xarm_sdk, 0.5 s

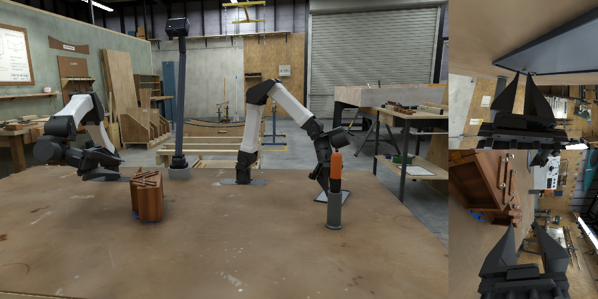R 438 -50 166, -11 94 -31, -13 30 95, 40. L 238 625 22, 68 15 -72, -21 98 1, 16. Camera 1331 450 419, -96 -17 -21, -17 99 -3
right.set_servo_cartesian([438.1, -50.0, 166.5, 108.3, 5.2, -171.8])
right.set_gripper_position(456)
left.set_servo_cartesian([237.8, 625.2, 22.1, 179.5, 44.4, -168.4])
left.set_gripper_position(183)

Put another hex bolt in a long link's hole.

left.set_servo_cartesian([237.4, 630.0, 32.9, 177.8, 44.0, -180.0])
